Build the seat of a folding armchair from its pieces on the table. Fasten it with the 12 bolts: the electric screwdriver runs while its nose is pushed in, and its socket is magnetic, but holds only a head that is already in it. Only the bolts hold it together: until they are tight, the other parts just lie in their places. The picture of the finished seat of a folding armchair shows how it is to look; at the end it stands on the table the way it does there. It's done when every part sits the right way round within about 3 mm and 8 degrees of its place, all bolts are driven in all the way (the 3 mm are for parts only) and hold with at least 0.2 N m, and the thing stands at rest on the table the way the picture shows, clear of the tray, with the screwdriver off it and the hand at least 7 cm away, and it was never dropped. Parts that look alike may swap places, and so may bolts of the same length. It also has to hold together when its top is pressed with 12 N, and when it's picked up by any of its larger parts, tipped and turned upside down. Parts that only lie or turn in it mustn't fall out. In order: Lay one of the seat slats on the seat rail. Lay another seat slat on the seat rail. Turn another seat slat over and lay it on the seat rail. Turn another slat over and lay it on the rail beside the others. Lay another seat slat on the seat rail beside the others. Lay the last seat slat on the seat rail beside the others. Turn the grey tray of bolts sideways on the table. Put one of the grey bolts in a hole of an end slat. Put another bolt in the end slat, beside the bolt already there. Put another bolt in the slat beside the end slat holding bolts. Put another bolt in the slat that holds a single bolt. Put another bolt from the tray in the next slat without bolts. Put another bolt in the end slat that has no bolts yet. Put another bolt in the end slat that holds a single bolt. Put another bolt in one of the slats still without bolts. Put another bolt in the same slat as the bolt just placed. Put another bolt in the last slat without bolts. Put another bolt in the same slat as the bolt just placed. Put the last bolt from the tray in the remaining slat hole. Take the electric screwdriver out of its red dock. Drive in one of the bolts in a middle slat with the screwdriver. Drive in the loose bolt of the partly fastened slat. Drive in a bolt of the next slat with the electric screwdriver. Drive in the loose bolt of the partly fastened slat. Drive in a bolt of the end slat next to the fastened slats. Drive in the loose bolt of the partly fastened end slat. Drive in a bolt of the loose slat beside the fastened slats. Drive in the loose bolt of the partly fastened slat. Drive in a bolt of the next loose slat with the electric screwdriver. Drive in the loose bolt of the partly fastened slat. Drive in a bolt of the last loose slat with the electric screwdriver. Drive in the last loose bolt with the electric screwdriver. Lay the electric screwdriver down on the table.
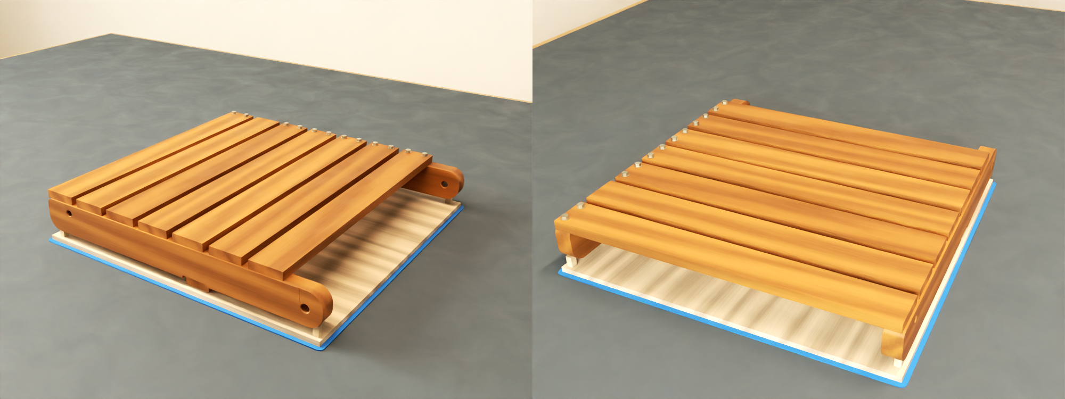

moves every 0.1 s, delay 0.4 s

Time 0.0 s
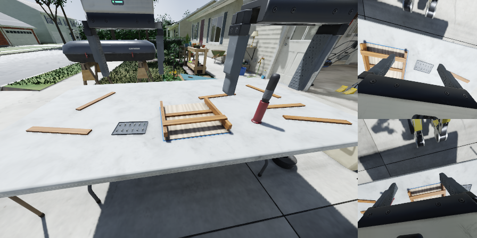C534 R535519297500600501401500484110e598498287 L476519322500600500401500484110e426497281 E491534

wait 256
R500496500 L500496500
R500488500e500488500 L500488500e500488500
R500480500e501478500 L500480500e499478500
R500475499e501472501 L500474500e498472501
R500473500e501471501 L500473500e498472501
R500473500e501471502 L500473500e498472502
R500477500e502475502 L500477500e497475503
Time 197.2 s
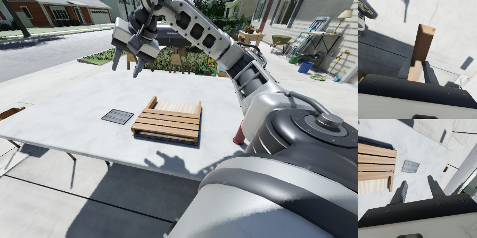C540 R458536350441579518422449464052e551531345 L327584227500600500400500508032e388533189 E452540

R490496489483504506500 L535490532514507490500
R489496489483504506500 L536490532514507489500
R489496490483503506500 L536489532515507489500
R488496490483503507500 L535488532515507489500
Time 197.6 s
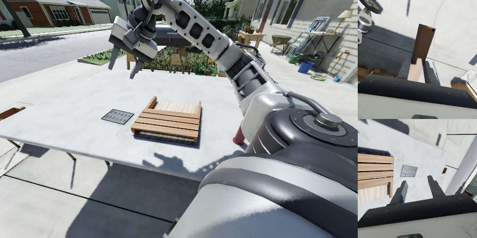C540 R455536347437577510424441473052e550532345 L335582235507599510401506514032e388534187 E452540

R489496490482504506500 L535489532515507490500
R490495490482504505500 L535489532516507490500
R490495490482503505500 L535489531516506491500
R489495489483502504500 L535488531516505491500
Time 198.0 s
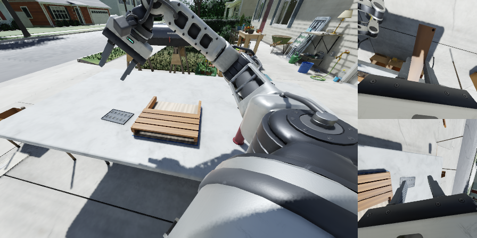C540 R450534343431572494428430494052e549534345 L350578248524593529405516526032e388536183 E452540

R489496489482501503500 L535488531517505491500
R489495489482501502500 L535488531517505492500
R490495490482501502500 L534488531517505492500
R490494490482501502500 L534487531517505492500
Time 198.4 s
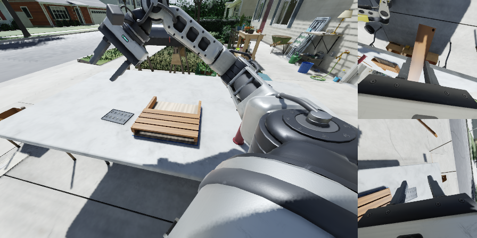C540 R446532339425563480434426516052e548536345 L365573262539580545411522539032e388540182 E452540

R490496490481500501500 L534488531517505492500
R490495490481500501500 L533488530517504493500
R490495490482500501500 L533487529518503493500
R490495490482500501500 L533487529518502493500
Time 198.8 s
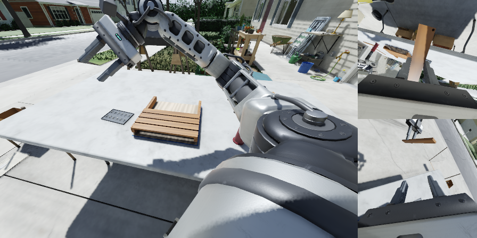C540 R441530334423553465437432537052e545539346 L380568275552561559417521551032e389545182 E452540

R490495490481499500500 L533487530518502493500
R490495490481498499500 L533487529518502493500
R490495490482497498500 L533487528517502494500
R491494490483497498500e488504499 L532487527517502494500
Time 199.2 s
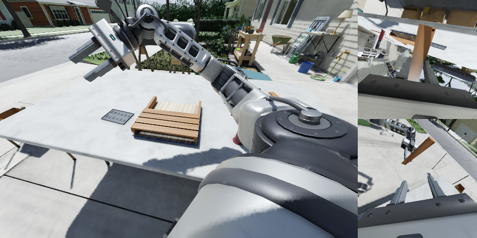C540 R437528330422541453438443554052e541542346 L394562288561539569422515560032e390552185 E452540

R491494490483496497500 L527489523515501495500
R491495491482496497500 L520492517511501496500
R491495490482496497500 L511496510506501497500
R491494491482496498500 L504498504
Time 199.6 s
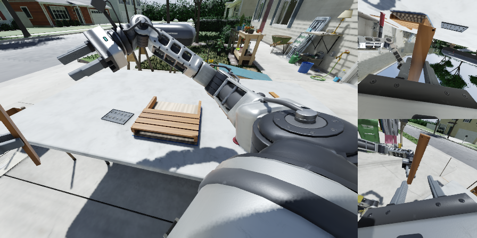C540 R433526325424527441435461565052e536546345 L408557300566514574425506566032e393561191 E452540

R491494490482496497500
R490495489483496497500
R487496486488497498500
R484499483494498499500
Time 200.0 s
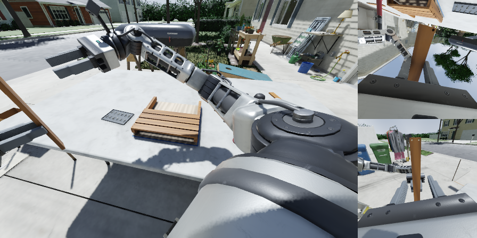C540 R429524321429514431430482569052e531549344 L416555307567500574426501567032e397568197 E452540

R488500487498500500500
R495500495499500500500
hold
R500500500
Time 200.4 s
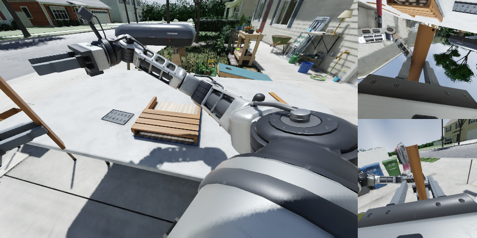C540 R424522316433501426426499567052e525553343 L416554307567500574426501567032e397568197 E452540

hold
hold
hold
hold
hold
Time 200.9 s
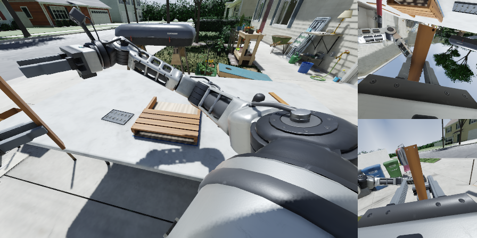C540 R422522313433500425425500567052e522553342 L416555307567500574426501567032e397568198 E452540

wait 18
R498500498
R490500490
R484501483500501500500
R485501483
R489500488
hold
R498500499
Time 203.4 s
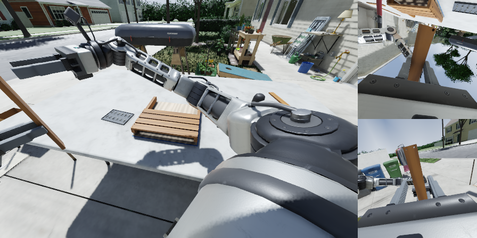C540 R419522311433500425425500567052e520553342 L416555307567500574426501567032e397568197 E452540

R500500500500500500460
R500500500500500500460
R500500500500500500490
R500500500500500500490
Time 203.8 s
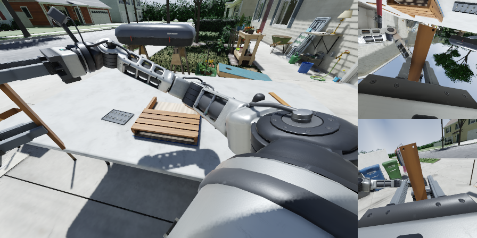C540 R415522306433500426426500567052e517553341 L416555307567500574426501567032e397568198 E452540

R500500500500500500490
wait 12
L500500500500500500520
hold
hold
hold
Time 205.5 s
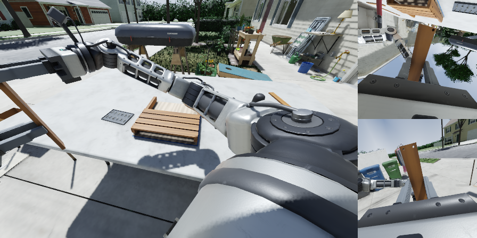C540 R415522306433500426426500567032e517553341 L416555307567500574426501567032e397568198 E452540

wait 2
L500500499
L494500492
R501500500 L485501483500500501500
R504505505501500496500 L483504473496500505500
R509511512501501492500 L486508468491500509500
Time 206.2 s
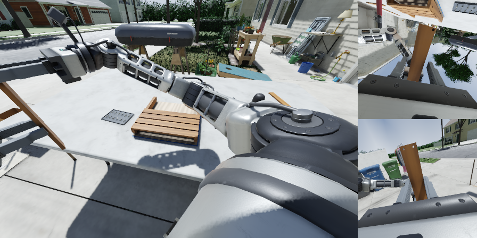C540 R415522306433500426426500567032e517553341 L416555307567500574426501567052e397568197 E452540

R515516519502501488500 L491511467488500511500
R518521524503501484500 L493513469487500512500
R520523527504502482500 L494513469486500513500
R521524527504502482500 L495512468486501513500
